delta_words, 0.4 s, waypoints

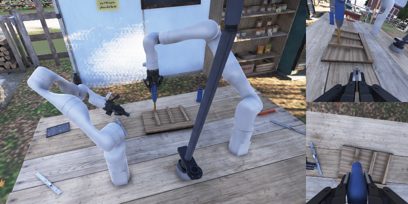R -24 610 1059, 1 100 0, 94 -1 34, 32. L -213 739 968, 86 50 -11, 3 -27 -96, 2. Camera 1596, -3 56 83, 100 5 0

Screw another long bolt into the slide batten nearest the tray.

R down 6 tipaway 0 close 10 L right 75 down 6 away 6 tipaway 14 cw 6 tipright 10 close 2
